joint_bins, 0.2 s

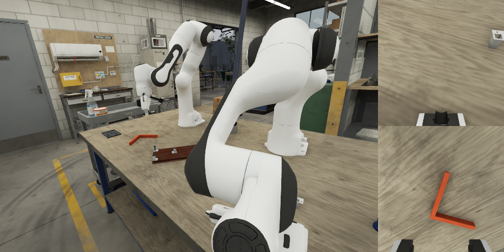R joints 135 30 -121 164 40 40 11, 400 -330 930, 0 -1 -100, 56 83 0, 55. L joints -18 58 1 77 3 99 4, 571 496 789, -75 -29 -60, -36 93 0, 12. Camera 923 667 1168, -62 -72 -30, -74 67 -7

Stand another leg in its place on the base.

128 128 128 128 128 128 128 177 128 131 128 124 128 129 128 29
